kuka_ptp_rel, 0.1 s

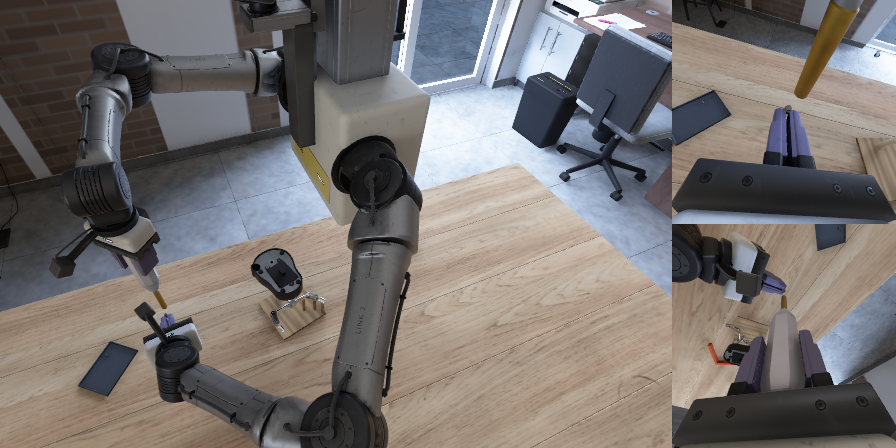R joints 103 0 -95 85 103 -87 40, 469 118 1116, -1 0 -100, 70 -72 0, 34. L joints 57 54 -84 105 130 -32 105, 472 138 918, 8 -89 -45, -100 -9 0, 2. Torso joints 363. Base. Camera 337 664 1701, -29 -61 -73, -91 41 2

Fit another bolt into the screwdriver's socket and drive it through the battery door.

R: GRIP(0.1)
L: PTP_REL {A1 0.57, A2 0.25, A3 -0.28, A4 0.79, A5 -0.41, A6 0.30, A7 0.94}
L: GRIP(2.8)
